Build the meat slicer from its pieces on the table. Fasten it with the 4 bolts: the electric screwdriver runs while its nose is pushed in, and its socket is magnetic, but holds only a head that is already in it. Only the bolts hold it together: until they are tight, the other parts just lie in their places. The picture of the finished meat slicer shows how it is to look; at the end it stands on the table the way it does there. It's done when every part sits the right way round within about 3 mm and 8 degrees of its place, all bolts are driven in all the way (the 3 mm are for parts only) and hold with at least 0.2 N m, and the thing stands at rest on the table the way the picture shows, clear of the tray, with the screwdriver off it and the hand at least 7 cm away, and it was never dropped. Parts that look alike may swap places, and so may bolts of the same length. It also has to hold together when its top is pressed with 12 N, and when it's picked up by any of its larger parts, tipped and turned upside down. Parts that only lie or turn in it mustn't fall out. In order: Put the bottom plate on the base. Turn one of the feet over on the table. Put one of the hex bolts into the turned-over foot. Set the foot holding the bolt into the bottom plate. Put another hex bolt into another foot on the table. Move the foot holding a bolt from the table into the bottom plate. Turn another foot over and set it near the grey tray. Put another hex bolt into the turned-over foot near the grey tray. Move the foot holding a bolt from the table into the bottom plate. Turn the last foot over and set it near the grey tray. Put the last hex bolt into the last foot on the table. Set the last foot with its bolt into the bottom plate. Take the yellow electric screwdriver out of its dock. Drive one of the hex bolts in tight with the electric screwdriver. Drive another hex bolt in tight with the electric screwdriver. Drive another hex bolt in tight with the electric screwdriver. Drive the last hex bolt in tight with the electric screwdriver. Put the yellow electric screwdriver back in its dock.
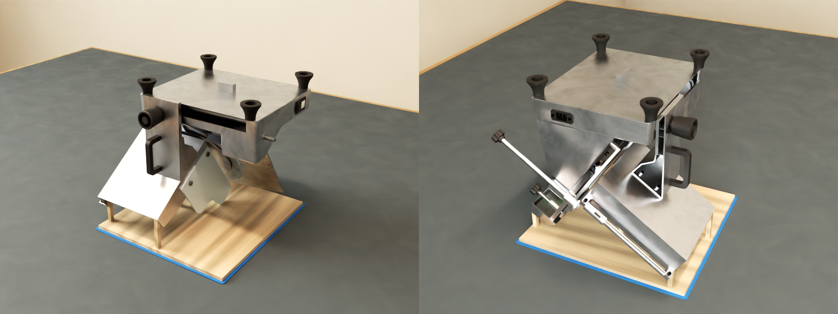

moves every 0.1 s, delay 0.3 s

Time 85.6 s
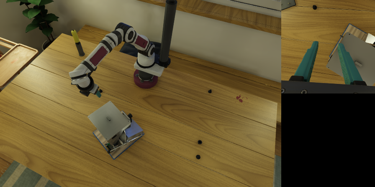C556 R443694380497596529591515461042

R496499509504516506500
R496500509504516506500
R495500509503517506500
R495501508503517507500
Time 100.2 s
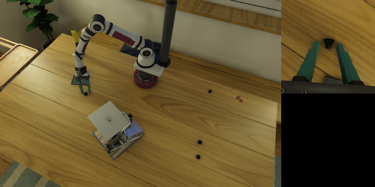C556 R400762430505592461401500489038

R500498499519500502500
R500498499519500502500
R500499499519500502500
R499500499519500502500
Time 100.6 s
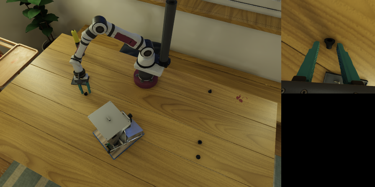C556 R401761430503599483401501489038

R499500499519500502500
R500500499519500502500
R500500499519500502500
R499500499519500502500
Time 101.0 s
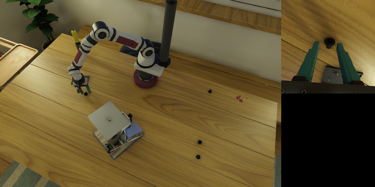C556 R401760429500599512401501489038

R500501499519500502500
R500502498518500502500
R500502498517500502500
R501502499516500502500
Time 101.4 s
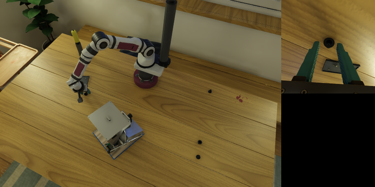C556 R400760428497590544401501490038

R501502500513499502500
R500502500509499501500
R500501499506500501500
R500500499
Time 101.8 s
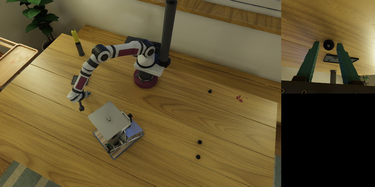C556 R401760427494575566400501491038

hold
hold
hold
hold
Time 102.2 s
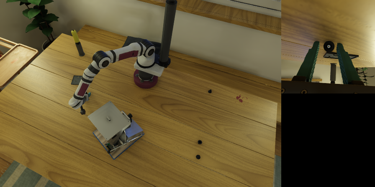C556 R401761427493568573400500490038

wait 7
R500500500500500500462
hold
hold
hold
hold
hold
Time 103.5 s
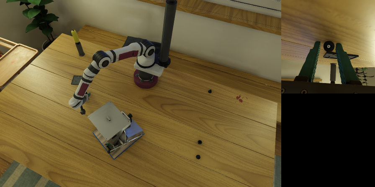C556 R401761427493568573400500490034

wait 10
R500496500
R500492500500500499500
R502490503499500497500
R505489506497501494500
R508491508495501491500
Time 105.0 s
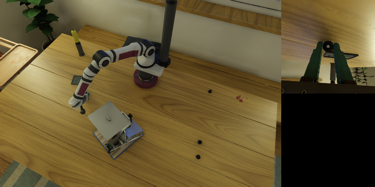C556 R401760427493568573400500490023

R510495511494502489500
R512497512492502487500
R513498511490501486500
R513499510489501486500
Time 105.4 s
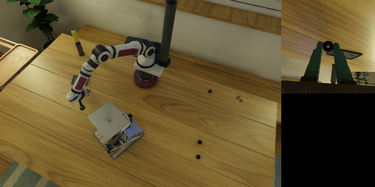C556 R403756429499572569401508490023

R513499509488501487500
R513499507487501488500
R512498506486501490500
R511498505485501491500
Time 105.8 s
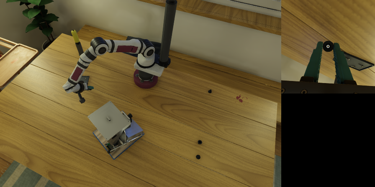C556 R408756434516580558404526489023

R510497503485501492500
R508497502484501493500
R507496501484500495500
R505495501483500497500
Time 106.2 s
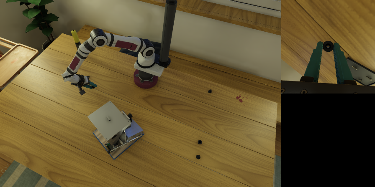C556 R414756437531588537410539482023

R503495500483501498500
R501495500483501499500
R500495500483501501500
R498496500483501503500
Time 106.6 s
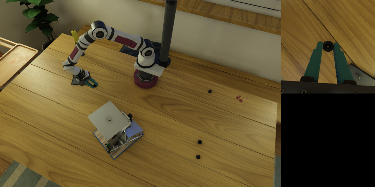C556 R416754437536592517412540473023

R496496500483501504500
R493497501484501506500
R491498503485502508500
R490502504486502509500
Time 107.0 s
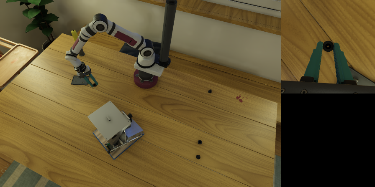C556 R416752437535593491411530465023

R490508505489502509500
R492514506493502508500
R495519505496502505500
R498518503
